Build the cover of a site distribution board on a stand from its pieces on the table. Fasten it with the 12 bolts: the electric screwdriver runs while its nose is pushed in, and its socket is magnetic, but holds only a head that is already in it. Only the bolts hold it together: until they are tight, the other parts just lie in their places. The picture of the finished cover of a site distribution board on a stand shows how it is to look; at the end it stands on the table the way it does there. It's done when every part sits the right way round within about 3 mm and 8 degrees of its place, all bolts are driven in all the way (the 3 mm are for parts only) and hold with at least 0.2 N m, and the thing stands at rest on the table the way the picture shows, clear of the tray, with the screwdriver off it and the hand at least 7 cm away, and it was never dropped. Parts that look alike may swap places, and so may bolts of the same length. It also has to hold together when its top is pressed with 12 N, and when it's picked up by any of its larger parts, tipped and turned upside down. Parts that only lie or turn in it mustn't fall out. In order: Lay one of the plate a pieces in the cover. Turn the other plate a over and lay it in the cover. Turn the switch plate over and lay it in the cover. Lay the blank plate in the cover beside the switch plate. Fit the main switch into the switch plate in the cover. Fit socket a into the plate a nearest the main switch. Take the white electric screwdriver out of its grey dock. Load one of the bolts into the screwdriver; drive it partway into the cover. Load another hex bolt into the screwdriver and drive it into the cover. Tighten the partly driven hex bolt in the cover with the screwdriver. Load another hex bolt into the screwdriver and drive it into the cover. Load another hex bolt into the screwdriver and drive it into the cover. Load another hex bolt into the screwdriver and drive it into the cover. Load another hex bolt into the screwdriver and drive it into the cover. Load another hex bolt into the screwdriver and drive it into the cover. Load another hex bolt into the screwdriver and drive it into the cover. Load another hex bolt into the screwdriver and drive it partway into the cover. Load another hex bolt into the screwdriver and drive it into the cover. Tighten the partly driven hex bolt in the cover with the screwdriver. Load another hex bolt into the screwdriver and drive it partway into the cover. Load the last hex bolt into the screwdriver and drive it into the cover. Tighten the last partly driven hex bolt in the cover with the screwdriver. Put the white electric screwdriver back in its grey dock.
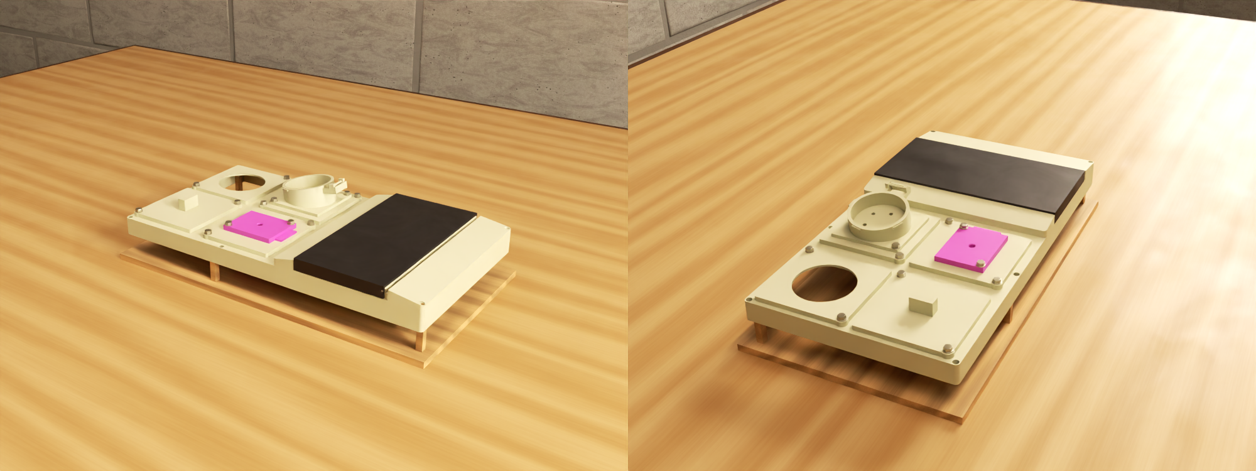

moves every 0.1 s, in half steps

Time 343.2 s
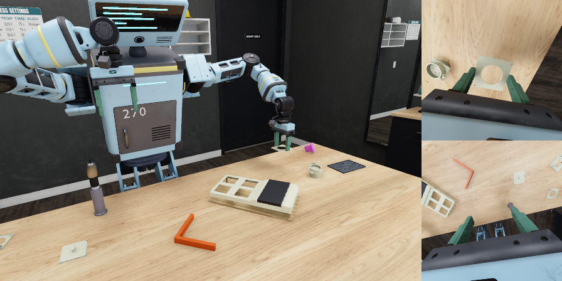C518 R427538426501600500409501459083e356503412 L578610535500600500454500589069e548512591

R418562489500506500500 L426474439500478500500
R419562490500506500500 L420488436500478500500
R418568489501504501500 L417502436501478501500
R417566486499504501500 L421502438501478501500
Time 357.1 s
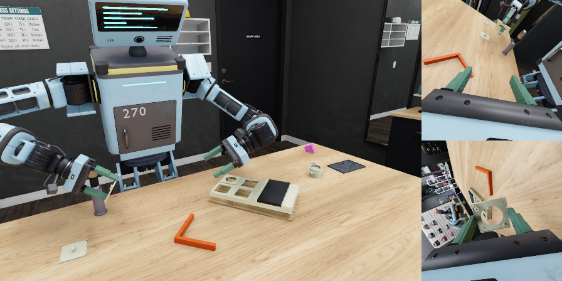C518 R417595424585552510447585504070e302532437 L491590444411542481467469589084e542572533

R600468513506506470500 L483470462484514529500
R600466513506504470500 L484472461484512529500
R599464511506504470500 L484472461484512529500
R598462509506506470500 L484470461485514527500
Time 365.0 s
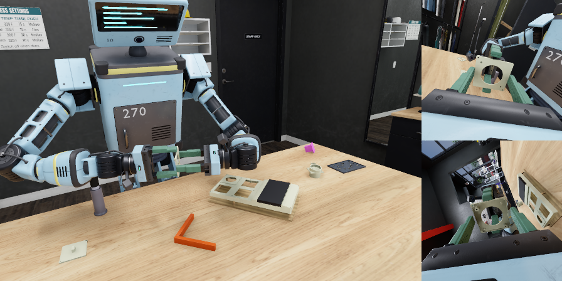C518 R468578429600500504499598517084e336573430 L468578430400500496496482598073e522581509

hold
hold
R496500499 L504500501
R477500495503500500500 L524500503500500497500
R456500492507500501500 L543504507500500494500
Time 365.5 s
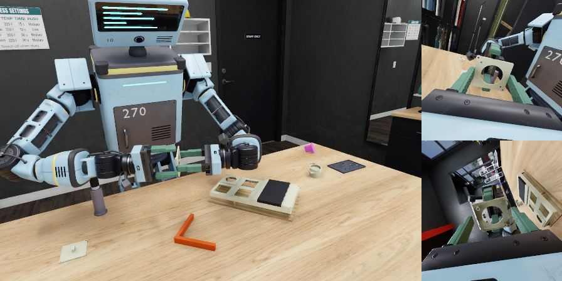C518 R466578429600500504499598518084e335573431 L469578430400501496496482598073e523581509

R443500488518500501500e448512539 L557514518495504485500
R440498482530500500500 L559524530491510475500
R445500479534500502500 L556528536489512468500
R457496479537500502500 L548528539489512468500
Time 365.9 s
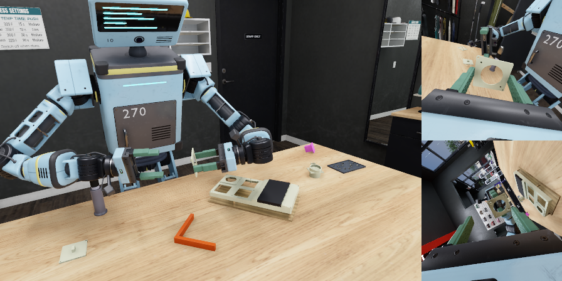C518 R454578425600500504498593536084e324574439 L482582436401517501499488599073e530576512

R460498479537500502500 L544532541488512466500
R457498479537500502500 L542536540489514465500
R457498479537500502500 L544532538489514465500
R457498476538502500500 L544528538489512465500
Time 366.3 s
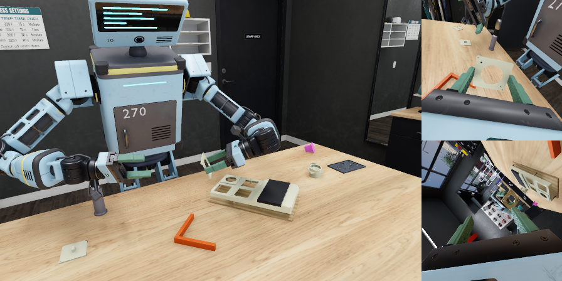C518 R445577421600501504497579561084e317572442 L491589444409542507506497600073e537572517

R457496476537502502500 L544528535489512465500
R458496477537500502500 L544530535490512466500
R458496477537500502500 L542530534490512466500
R457498479537500502500 L542528534488512466500
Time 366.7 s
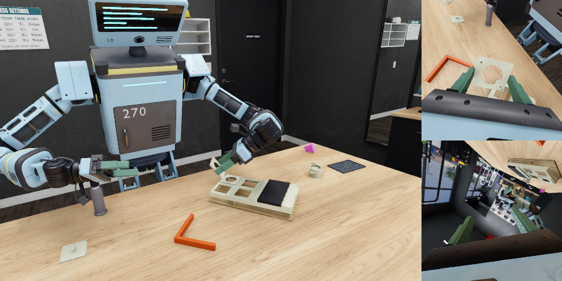C518 R435576416600501504497559581084e310567445 L500596452424564510515502599073e543568523

R458498480535500500500 L544526535488512466500
R460500482537500502500 L545526537489512465500
R460500479537500502500 L545526537489512465500
R457498476537500502500 L547526535489512465500
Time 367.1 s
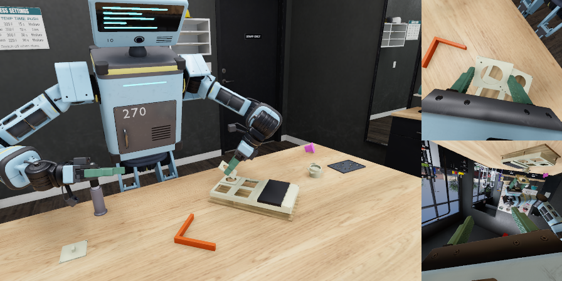C518 R426576411600501504496535594084e305562446 L510601460444582509525506597073e548564531

R457500476537500502500 L548528534490512466500
R460498479537500502500 L548526534490512466500
R460498479537500502500 L549526535489512465500
R458496480537500502500 L551526534488512466500
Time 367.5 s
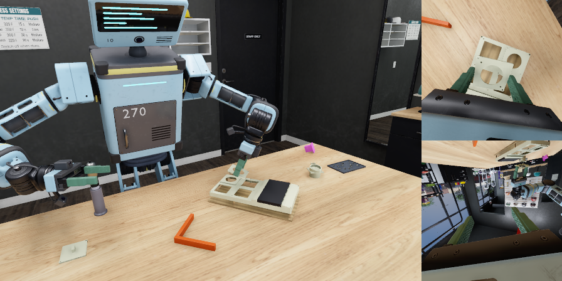C518 R417576406600501504496507600084e301555447 L521607467468594506535506593073e551560540

R453498478535502503500 L548528534489512468500
R450500475536502506500 L544532535489512468500
R444508472534502510500 L536540528491510472500
R441514470533502514500 L525546520494506480500
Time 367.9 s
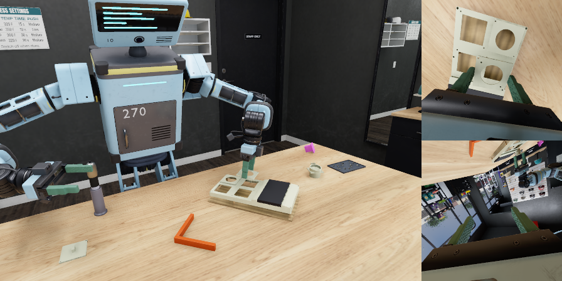C518 R406576401600504503498480598084e297546447 L530614474490600500544505590073e553558549

R437522468528502523500 L513544509497504489500
R437528468519502529500 L504538504
R440536471512502534500 L500522500500500500500
R441542472507502537500
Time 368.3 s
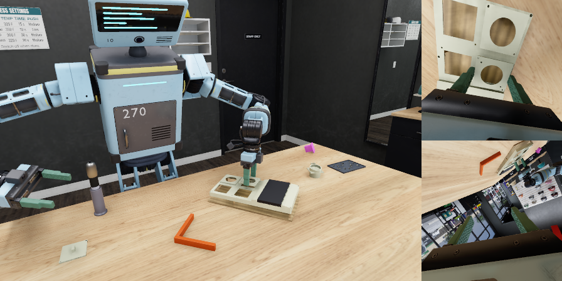C518 R392582395597524504505465594084e295536447 L532622475495600499546504589073e552559551

R445546474501500537500
R447546475498500537500
R448544474497500538500
R448542471497500538500
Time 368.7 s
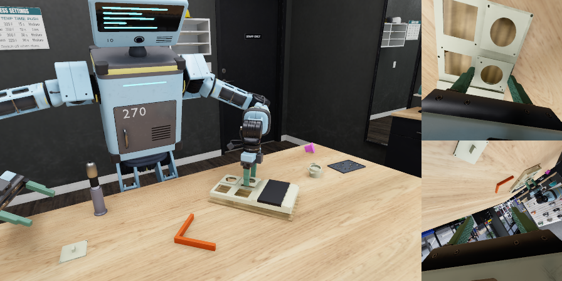C518 R381591389587549503515468593084e295534447 L532622475495600498546504589073e552559551

R447542472498500537500
R447542475498500537500
R445542479499500540500
R444542481499500540500
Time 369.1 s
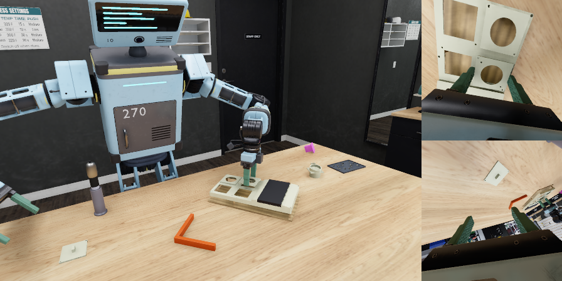C518 R369601384570571503523474594084e296535446 L532622475495600498546504589073e552559551

R443540479498500537500
R441540478498500537500
R443540477497500538500
R445538476497500538500
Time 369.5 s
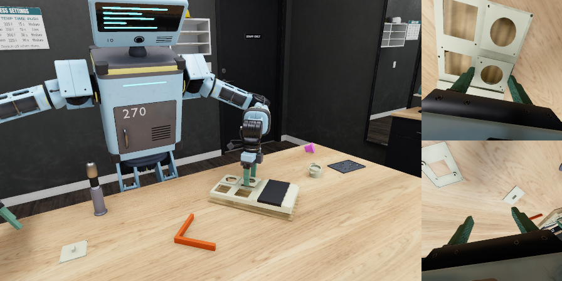C518 R357609379548588502529482594084e298538444 L532622475495600498546504589073e552559551

R442536474497500538500
R441536472500500538500
R441536472500500538500
R445538474498500537500
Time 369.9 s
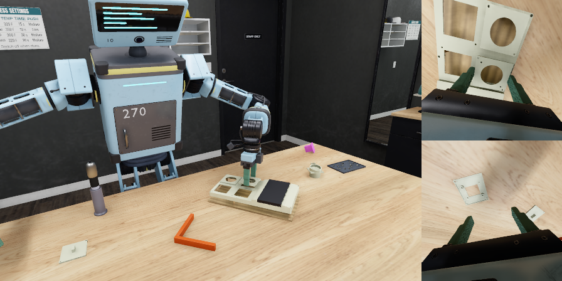C518 R344617373521598501533492594084e302543440 L532622475495600498546504589073e552559551

R450542478497500535500
R457546482498500531500
R473548491499500518500e519518488
R490540496
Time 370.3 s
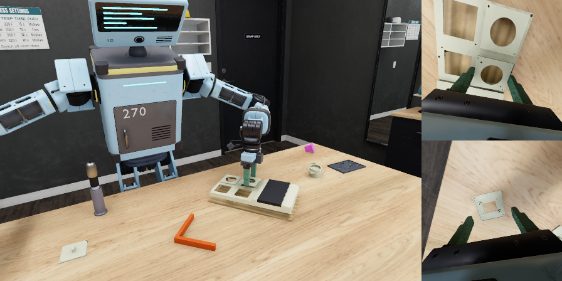C518 R335627369501600500534499594084e306548437 L532622475495600498546504589073e552559551

R497522500499500501500
hold
hold
hold
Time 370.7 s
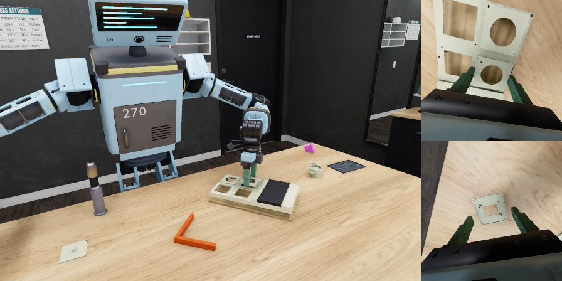C518 R335630369500600500534500594084e307549437 L532622475495600498546504589073e552559551

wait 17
R500506500
R497516500 L499502501
R496526502 L499506501
R496528502 L500506500
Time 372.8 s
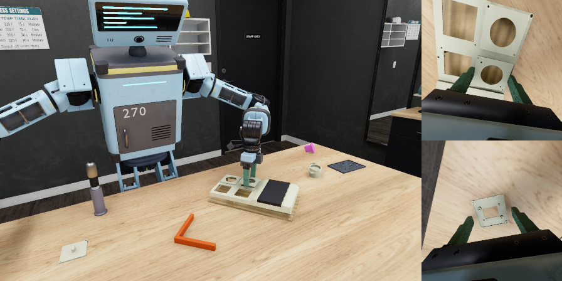C518 R334633369500600500534500594084e308551437 L531623475495600498546504589073e552559551

R499522499 L500504500
R500512497 L500502500
R500504497500500500472 L500502500
L503502500
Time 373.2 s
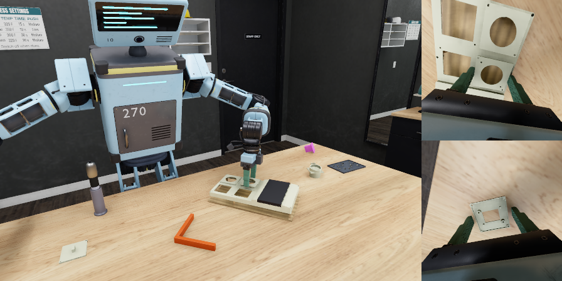C518 R334635369500600500534500594083e309552436 L532623475495600498546504589073e552560551

hold
hold
L501500501
L501502501501500496500
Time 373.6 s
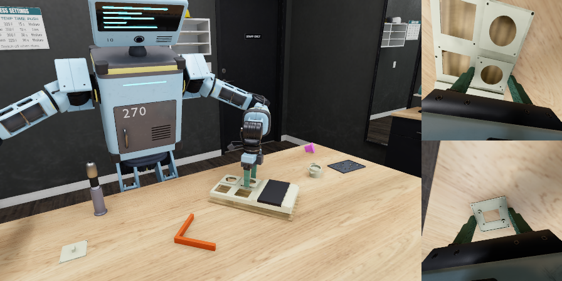C518 R334635369500600500534500594070e309552436 L532623475495600498546504589073e552560551

L501502501503500494500
L501502501504500493500
L500502500503500494500
L500502500
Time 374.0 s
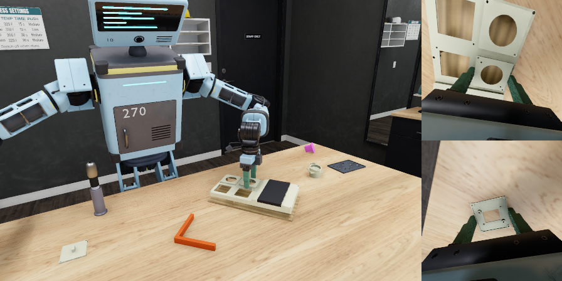C518 R334635369500600500534500594070e309552436 L532624476500600500546500589073e552560550

L500502500
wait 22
L500504500
L500506500
L500506500
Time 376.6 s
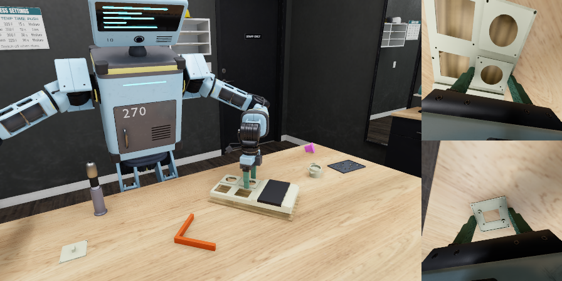C518 R334635369500600500534500594070e309552436 L532625475500600500546500589073e552561550

hold
hold
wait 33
L500502500500500500514
L500502500500500500506
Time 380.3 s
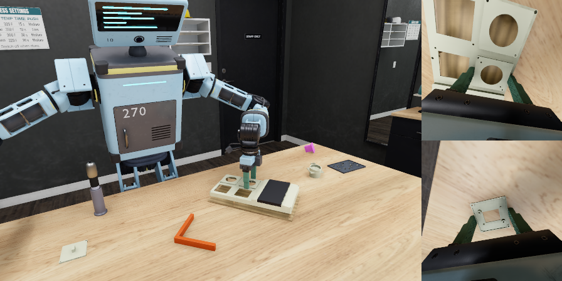C518 R334635369500600500534500594070e309552436 L532625476500600501546500589081e551561549

hold
hold
R501500501 L500498500
R500482503 L500484497
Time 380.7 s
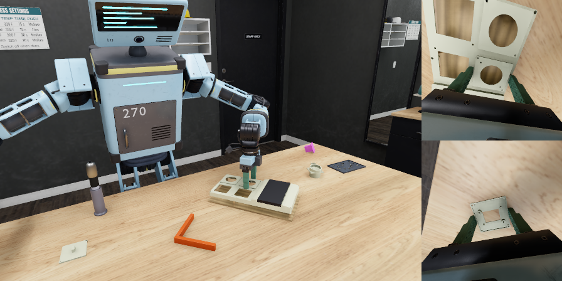C518 R334635369500600500534500594070e309552436 L532625476500600500546500589079e552561550

R502460504 L495464490499500504500
R522442509503502491500 L479446475496502516500
R549436518505502483500 L460440463495504526500
R575442529505504474500 L452444452493506531500
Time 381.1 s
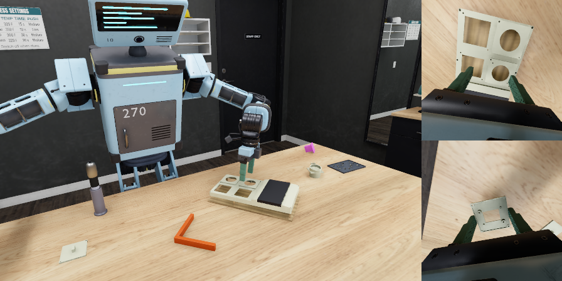C518 R341623372508600501535496594070e305547438 L526613470486599497547509588079e552559547

R592452536506506467500 L450454448491506536460
R598458539509506464500 L450458445493506537460
R599458538509504464500 L450458442493506537460
R599456538509504464500 L447458442490508537500
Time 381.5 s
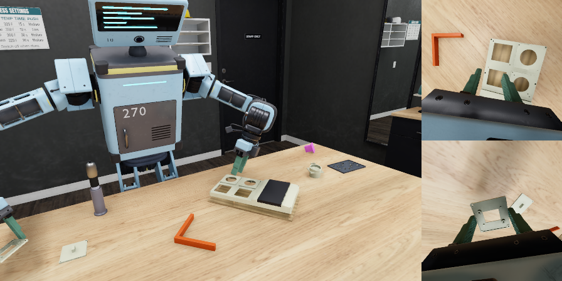C518 R362613380533594506535482592070e303544440 L515603458460591493546527584037e550561538

R598456539509506464500 L446458447490508537500
R598454539506506464500 L446454447491506536500
R596456535506506464500 L449450447491506536500
R596456532507506463500 L450450445493506537500
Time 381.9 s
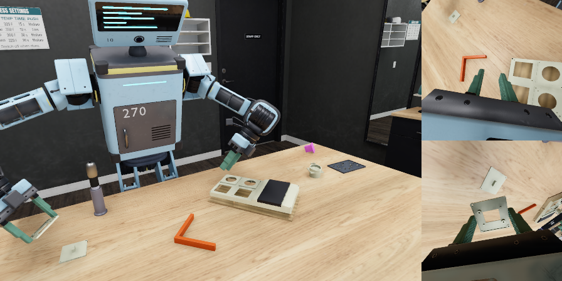C518 R383604388556582508533469589070e302544441 L504593446437577490541544580033e547564528

R597456533509506464500 L451452447493506537500
R596452535509506464500 L451454447490506537500
R593452535506506464500 L453454448490506537500
R590452535506506464500 L454456446491506536500
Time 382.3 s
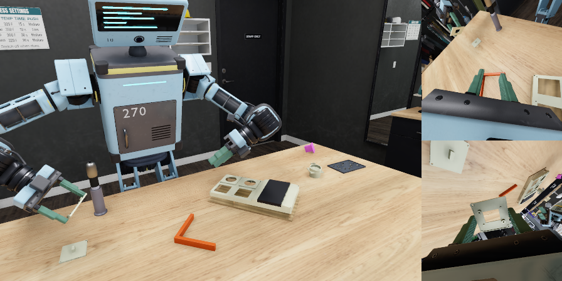C518 R403593396576564509527456586070e303548440 L494583435417556490530559575033e540567517

R590452535507504466500e514524494 L454456446491506536500
R592454534507504466500 L453456448491506536500
R595452533506506464500 L454456449493506537500
R596450535506506464500 L453454451493506537500
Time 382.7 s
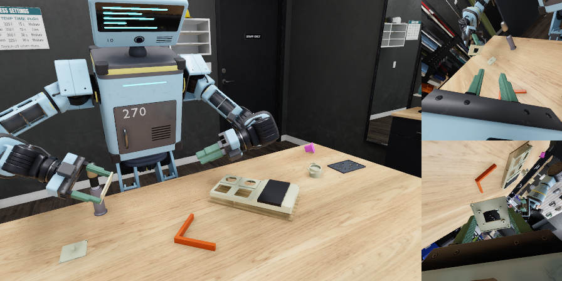C518 R424583403590542509517446582070e307555439 L484573423405531492516570570033e531569505

R597450533509506464500 L453452451491506536500
R593450532509506464500 L453450451491504536500
R589450534506506464500 L452450452491504536500
R587454532506506467500 L441462464494504527500
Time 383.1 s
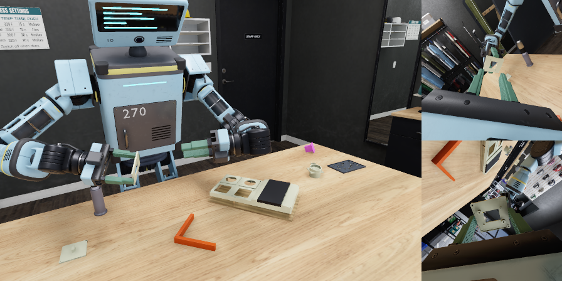C518 R444572410598517506505438579070e317566437 L473563413400504495500576565033e520568494

R582458527506506470500 L434474477496502516500
R567466522505504474500 L442488489
R547472517504504481500 L453496497499500501500
R524486509501502490500 L473500500
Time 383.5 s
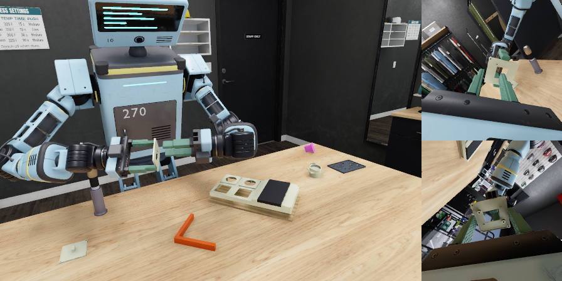C518 R457565414600500504497435576070e329575436 L461560411400500496497577564033e513570490

hold
R500500500
R500500500 L500500500
hold
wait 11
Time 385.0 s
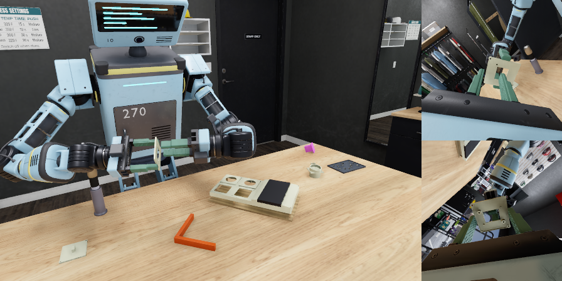C518 R457565415600500504497436577070e329576436 L461560411400500495497577564033e513570490

L493500499
L483500498
L479500497500502500500
L481498496
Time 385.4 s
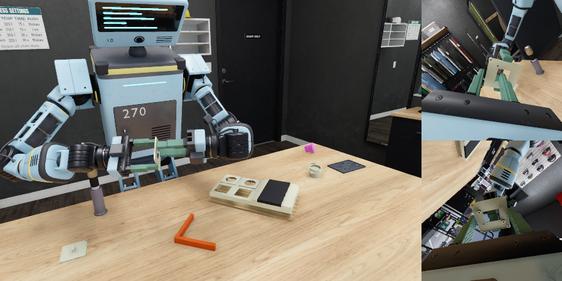C518 R457565415600500504497436577070e329576436 L458560410400500496497577564033e512570489

L489498498
L494500500
L497500500
L497500500
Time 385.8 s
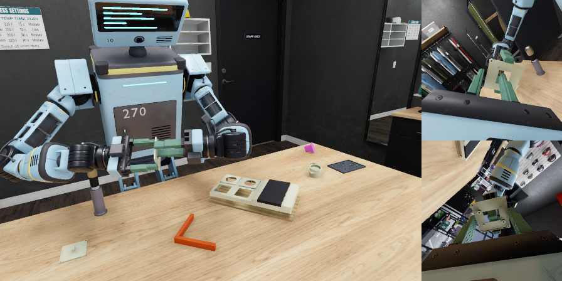C518 R457565415600500504497436577070e329576436 L456560410400500496497577564033e511570489

L497500500
L497502500
hold
L500502500500500500476
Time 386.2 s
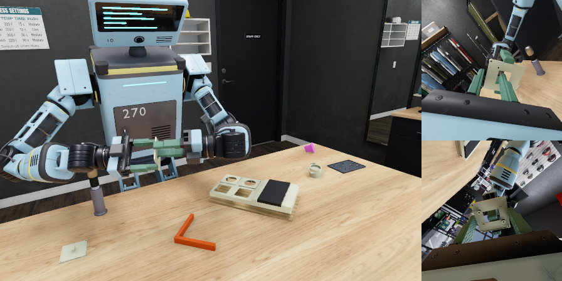C518 R457565415600500504497436577070e329576436 L456560410400500496497577564033e511571489

hold
hold
hold
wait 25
R500500500501500499514
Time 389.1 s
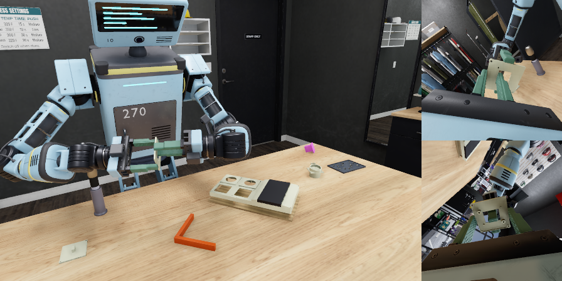C518 R457565415600500504497436577070e329576436 L456560410400500496497577564022e511571489

hold
R500500500500500500500
R500500500
R497502500 L503498500
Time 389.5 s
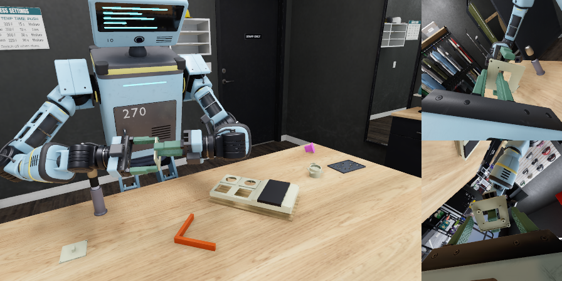C518 R457565414600500504497436576084e330576437 L456560410400500496497577564022e511571489

R482504499500500503500 L518500501
R460508499502502504500 L540502504501500499500
R445520495503504514500 L556514514504498487500
R442534492505506524500 L559528525506496476500
